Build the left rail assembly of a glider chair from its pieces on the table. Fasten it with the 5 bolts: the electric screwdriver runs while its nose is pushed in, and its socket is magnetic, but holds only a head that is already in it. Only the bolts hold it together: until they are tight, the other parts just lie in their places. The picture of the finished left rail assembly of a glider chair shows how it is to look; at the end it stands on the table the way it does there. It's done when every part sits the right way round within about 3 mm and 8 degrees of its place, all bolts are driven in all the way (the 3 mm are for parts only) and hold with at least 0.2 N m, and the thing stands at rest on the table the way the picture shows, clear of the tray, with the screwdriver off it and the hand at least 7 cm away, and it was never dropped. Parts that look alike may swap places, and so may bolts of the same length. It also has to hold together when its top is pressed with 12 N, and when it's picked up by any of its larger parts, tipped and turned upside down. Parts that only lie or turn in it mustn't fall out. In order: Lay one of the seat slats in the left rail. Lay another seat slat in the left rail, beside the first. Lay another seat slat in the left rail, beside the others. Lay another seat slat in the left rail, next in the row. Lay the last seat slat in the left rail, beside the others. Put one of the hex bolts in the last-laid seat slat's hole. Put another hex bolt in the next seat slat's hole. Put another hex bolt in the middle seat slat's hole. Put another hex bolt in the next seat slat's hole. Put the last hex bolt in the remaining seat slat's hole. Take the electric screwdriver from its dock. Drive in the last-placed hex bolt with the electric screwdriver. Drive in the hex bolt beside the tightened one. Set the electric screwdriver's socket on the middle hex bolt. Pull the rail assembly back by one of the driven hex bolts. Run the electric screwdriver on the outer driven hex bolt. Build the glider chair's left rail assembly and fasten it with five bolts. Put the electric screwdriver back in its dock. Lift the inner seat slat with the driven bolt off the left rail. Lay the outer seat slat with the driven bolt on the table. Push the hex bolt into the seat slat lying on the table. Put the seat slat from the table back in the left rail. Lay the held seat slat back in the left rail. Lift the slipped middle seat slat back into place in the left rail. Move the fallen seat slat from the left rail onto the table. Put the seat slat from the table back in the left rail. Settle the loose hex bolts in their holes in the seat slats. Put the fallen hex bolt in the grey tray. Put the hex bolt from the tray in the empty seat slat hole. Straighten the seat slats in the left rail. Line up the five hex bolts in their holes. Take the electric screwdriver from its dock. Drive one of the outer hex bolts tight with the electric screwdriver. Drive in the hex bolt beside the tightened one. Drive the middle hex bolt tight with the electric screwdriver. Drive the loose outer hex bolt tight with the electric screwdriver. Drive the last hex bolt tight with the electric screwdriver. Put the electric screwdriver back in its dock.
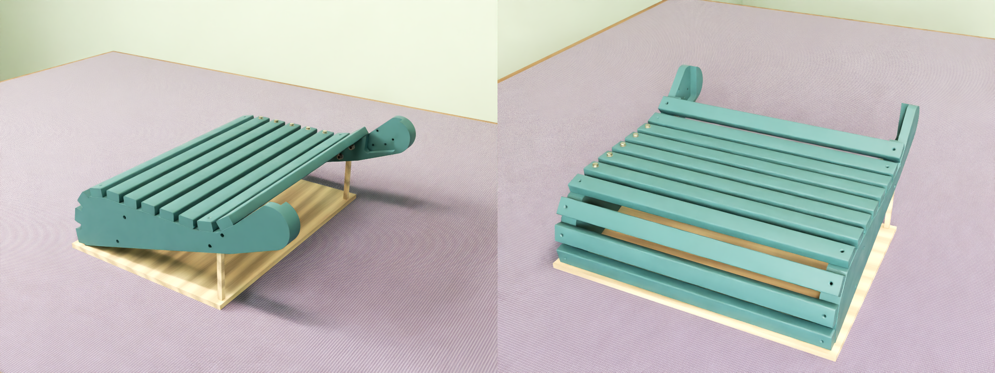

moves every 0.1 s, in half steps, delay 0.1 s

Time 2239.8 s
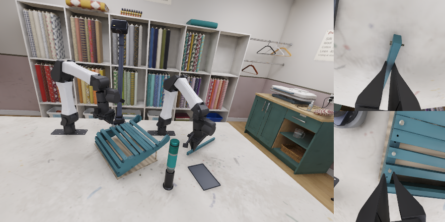C522 R424607456508600500589492456014 L548632440521596521435497576011

L496520507507500506500
L496520507507500506500
hold
L498514506505500504500
hold
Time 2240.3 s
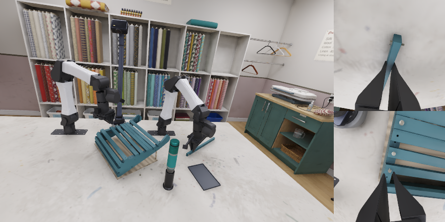C522 R424607456508600500589492456014 L548634440519595523435494576011

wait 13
L496512505505500504519
L499510504503500503500
L499508502
L500504500502500501500
L500502500
L503492497499500498500
L506478493495500496500
L509464492493500496500
L510452495
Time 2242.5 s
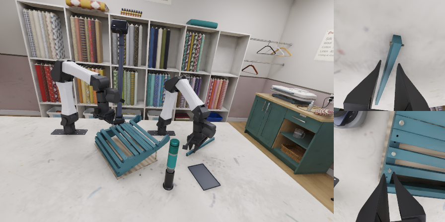C522 R424607456509600500589492456014 L548634440518595524435494576030

L518444501491500495500
L531440509488500497500
L542454529487500500500
L548474550488502505500
L560488559488504507500
